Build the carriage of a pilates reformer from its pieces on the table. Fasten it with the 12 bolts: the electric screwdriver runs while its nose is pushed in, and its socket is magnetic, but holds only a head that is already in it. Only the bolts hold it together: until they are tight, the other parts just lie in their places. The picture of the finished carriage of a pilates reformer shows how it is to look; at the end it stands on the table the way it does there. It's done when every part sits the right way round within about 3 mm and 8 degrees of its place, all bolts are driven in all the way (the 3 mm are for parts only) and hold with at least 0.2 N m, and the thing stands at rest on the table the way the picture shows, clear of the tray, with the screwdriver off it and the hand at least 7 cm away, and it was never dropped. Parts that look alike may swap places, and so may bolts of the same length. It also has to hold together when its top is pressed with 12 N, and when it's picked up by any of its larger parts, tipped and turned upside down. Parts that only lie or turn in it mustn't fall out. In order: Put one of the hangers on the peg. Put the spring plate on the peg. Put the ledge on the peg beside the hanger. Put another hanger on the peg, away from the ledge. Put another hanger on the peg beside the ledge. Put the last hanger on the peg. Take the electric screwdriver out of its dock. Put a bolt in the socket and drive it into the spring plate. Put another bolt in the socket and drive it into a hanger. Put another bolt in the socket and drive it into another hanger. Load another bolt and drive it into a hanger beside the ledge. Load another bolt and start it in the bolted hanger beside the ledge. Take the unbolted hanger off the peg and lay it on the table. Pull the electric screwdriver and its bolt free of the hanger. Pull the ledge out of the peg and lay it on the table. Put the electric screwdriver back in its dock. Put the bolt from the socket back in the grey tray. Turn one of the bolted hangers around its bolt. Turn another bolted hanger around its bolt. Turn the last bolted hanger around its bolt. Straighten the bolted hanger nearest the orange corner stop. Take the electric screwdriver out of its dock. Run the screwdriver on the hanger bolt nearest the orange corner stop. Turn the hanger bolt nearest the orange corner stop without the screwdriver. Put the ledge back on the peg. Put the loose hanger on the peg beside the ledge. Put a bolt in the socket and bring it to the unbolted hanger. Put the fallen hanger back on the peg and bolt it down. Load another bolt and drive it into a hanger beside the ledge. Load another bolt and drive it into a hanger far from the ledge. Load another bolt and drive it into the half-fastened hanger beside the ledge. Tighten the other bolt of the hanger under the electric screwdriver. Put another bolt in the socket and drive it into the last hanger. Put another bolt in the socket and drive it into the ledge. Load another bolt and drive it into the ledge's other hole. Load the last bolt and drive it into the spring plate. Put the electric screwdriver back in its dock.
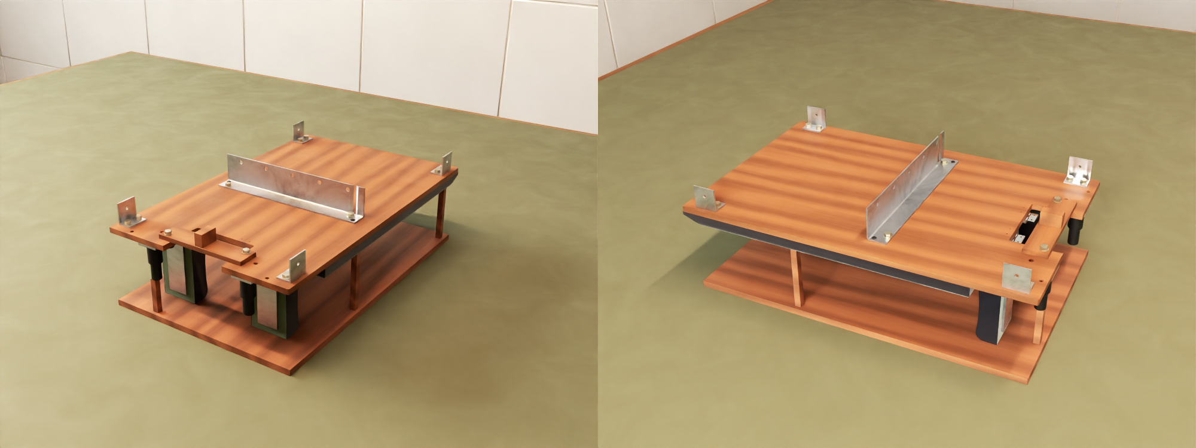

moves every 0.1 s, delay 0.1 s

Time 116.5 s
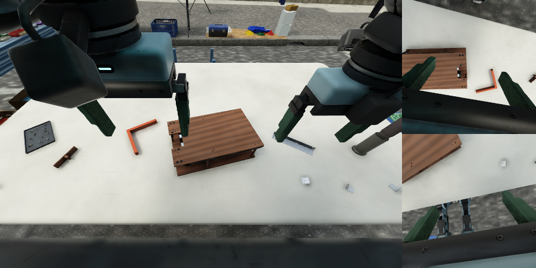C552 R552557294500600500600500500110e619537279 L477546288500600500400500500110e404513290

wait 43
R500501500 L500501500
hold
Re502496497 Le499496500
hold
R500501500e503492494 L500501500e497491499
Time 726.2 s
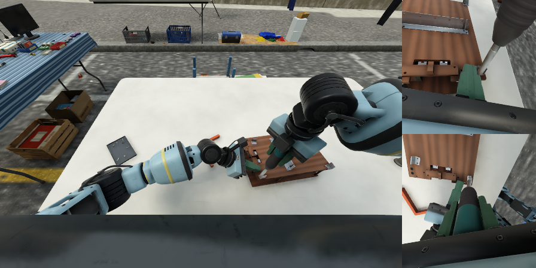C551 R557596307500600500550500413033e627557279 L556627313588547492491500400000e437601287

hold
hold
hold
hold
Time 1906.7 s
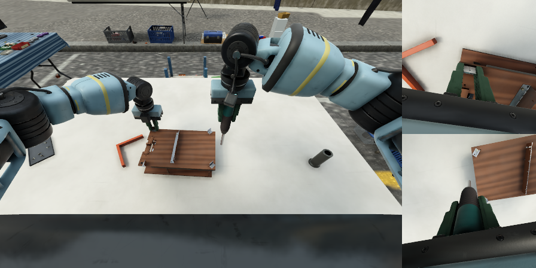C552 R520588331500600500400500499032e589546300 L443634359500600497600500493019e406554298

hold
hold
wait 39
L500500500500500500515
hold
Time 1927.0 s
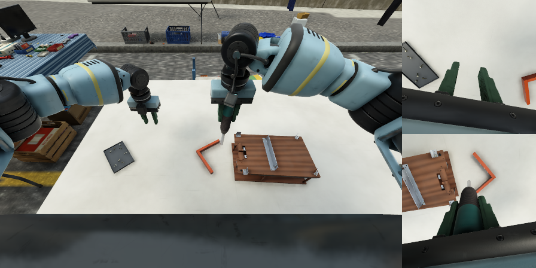C552 R521585333500600500400500500032e590544302 L445620361500600497600500493034e405546300

L497501498500497500500
L494502496500493500500
L491504493500486500500
L487506491500480501500
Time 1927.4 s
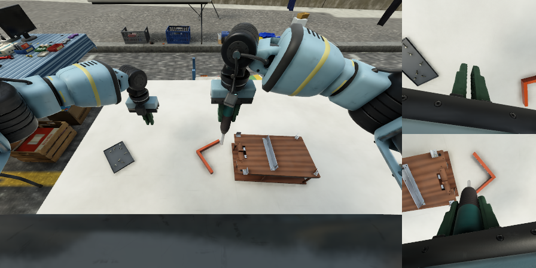C552 R521585333500600500400500500032e590544302 L442621360500600497600500504008e402546298

L484507489500473501500
L484508488501468501500e483498491
L484508488501465501500
L485506489500464501500
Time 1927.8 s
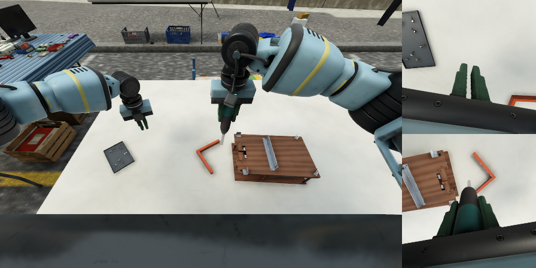C552 R521585333500600500400500500032e590544302 L436624355500600498588501548008e395546295

L485506489500464501500
L486506490500464501500e487499492
L487506490500464500500
L487506491500463500500
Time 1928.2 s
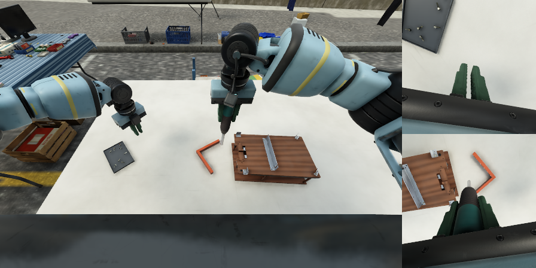C552 R521585333500600500400500500032e590544302 L429627350500600498545502589008e389546291

L487505491500464501500e489499492
L487506490500464501500
L488505491501464501500
L487506491500463500500e490499491
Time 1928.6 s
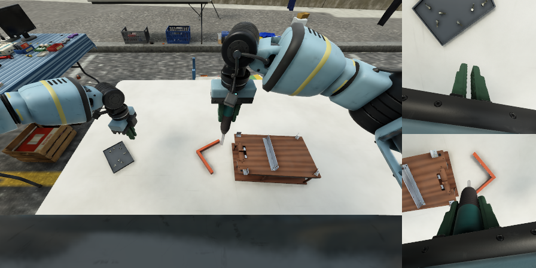C552 R521585333500600500400500500032e590543302 L424628347500600498499502600008e384546287

L486506491500463500500
L487505491500464501500
L487506489500464501500
L487506490501464500500
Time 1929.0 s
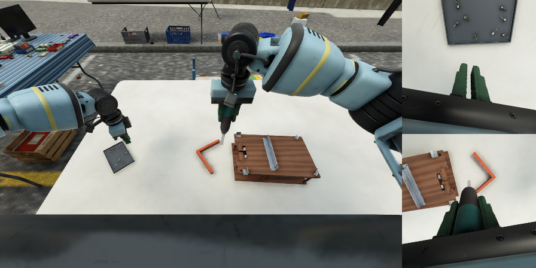C552 R521585333500600500400500500032e590544302 L417632342500600499442501581008e380546283

L486506490501464500500e490499489
L485506489500463500500
L485507489500464500500
L484511487500464500500
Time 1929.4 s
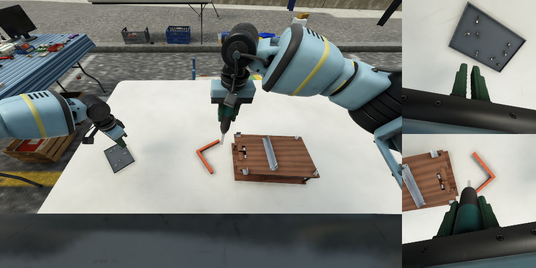C552 R521586333500600500400500500032e590544302 L412635339500600499411501545008e375548279

L484511489500466500500
L485513490500469500500e492502491
L488517492500477500500
L492517494500486500500
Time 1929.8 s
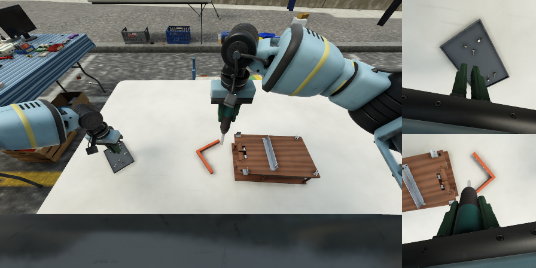C552 R521586333500600500400500500032e590544302 L406641334500600499400500503008e372549275

L495512497500494500500
L498509499500498500500
L500505500
L501503500
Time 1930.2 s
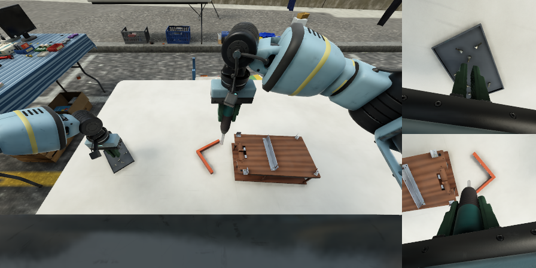C552 R521585333500600500400500500032e590543302 L404645333500600499400500497008e372551274

hold
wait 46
L500501500
L500503500
L501504500
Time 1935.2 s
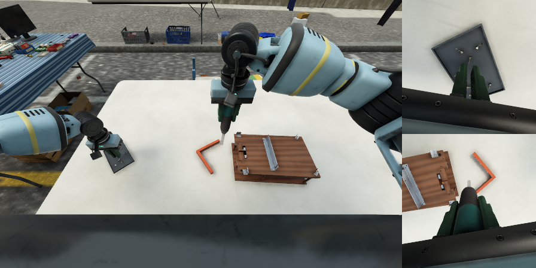C552 R521585333500600500400500500032e590543302 L404645333500600499400500497008e372551275

L501504500
L500505501
L500505501
L501505500
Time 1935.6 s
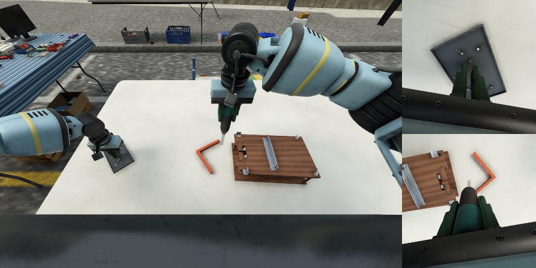C552 R521585333500600500400500500032e590544302 L405647333500600499400500497008e373552275

L500506499
L500506499
L500505500
L500503500
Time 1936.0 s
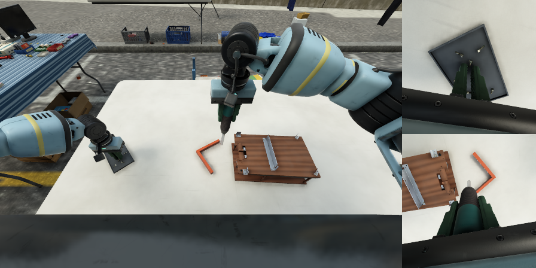C552 R521585333500600500400500500032e590543302 L405650333500600499400500497008e374553276

L500502500
hold
L500501500
L500502500
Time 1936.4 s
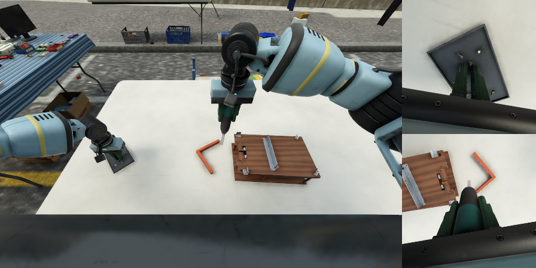C552 R521585333500600500400500500032e590543302 L405651333500600499400500497008e374554276

hold
L500501500
L500501500
L500502500
hold
L500500500
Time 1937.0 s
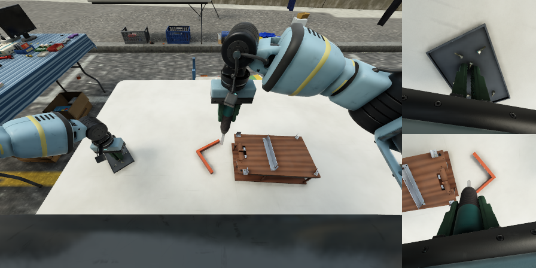C552 R521585333500600500400500500032e590544302 L405651333500600500400500497009e374554276

hold
hold
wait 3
L500500499501500500497
hold
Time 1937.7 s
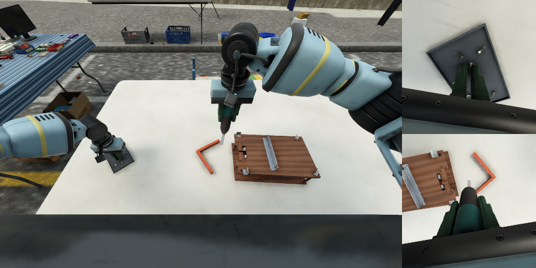C552 R521585333500600500400500500032e590543302 L405651333500600500400500497008e374554276

L500500500500500500497
L500500500
hold
L500500500500501500505
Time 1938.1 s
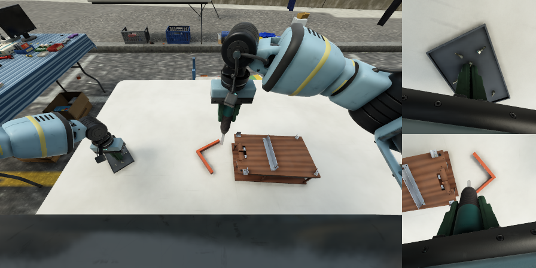C552 R521585333500600500400500500032e590543302 L405651333500600500400500497002e374554276

hold
L500500500500500500500
hold
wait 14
R497498498 L500497500
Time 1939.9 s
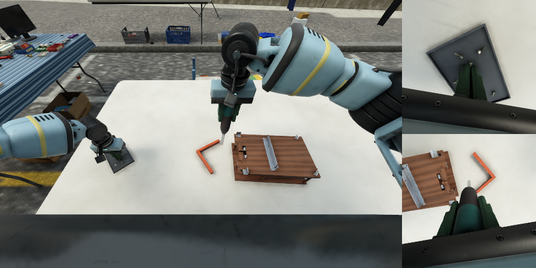C552 R521585333500600500400500500032e590543302 L405651333500600500400500497002e374554276

R493498496 L500492500
R486497493 L505485498499498498500
R478495489 L513480496497496496500
R469493484 L526481493494492491500
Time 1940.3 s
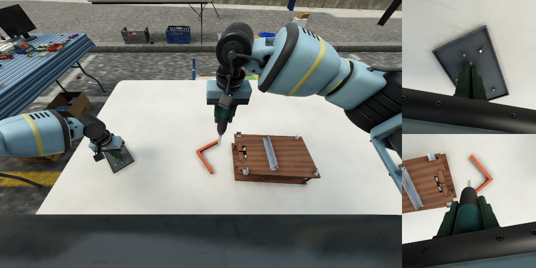C552 R514584329500600500400500500032e586543303 L409644332505600497400505493002e373552275

R462493479 L537485489490488486500
R457493477e466491506 L543489487486485482500
R455492477e464482505 L544490488484483481500
R455493477500499500500 L543491490482482481500e509510508
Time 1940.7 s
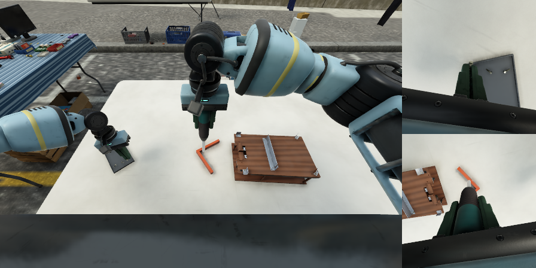C552 R498582321501600500400501500032e572539306 L424640328528594484407523471002e374554276

R457495477 L542492489479483481500
R462496480 L541490490478484481500
R470501484 L540492489477485482500
R481503490500500501500 L539489490476486483500
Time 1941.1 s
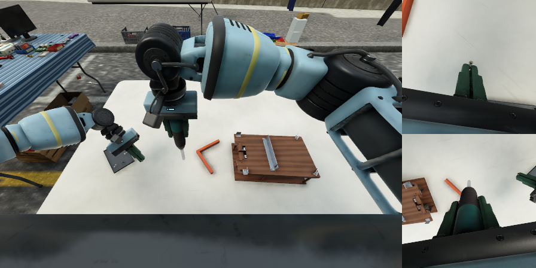C552 R480581312501600500400501499032e557537306 L444636323561571465428531438002e379561280

R491504495 L538488490475487484500e514518508
R498504498 L539488490474489485500
R500503499 L541488490473490486500e517530503
L541488489474492487500e518536498
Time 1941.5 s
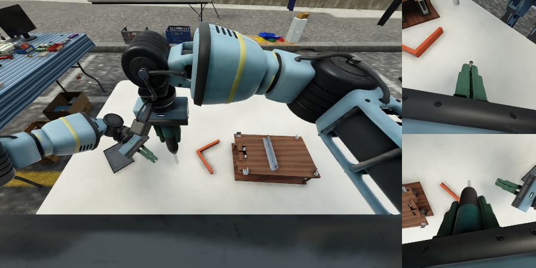C552 R479583311500600500400500499032e555538306 L459631319578543455443519420002e386571282

L540489488476494488500e520536496
L537491489481496490500e518531495
L532496489487498493500e515528494
L523498491493499496500
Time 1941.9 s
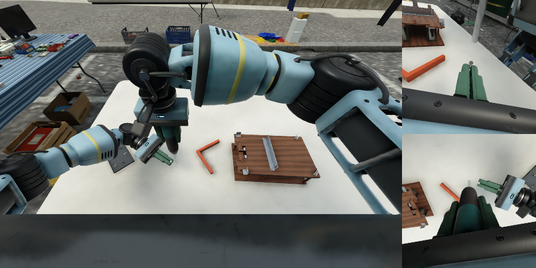C552 R479584311500600500400500499032e556538306 L475628314585517451450502413002e394585281

L513499494e505511495
L507501497
L504501498500500500500e502507496
hold
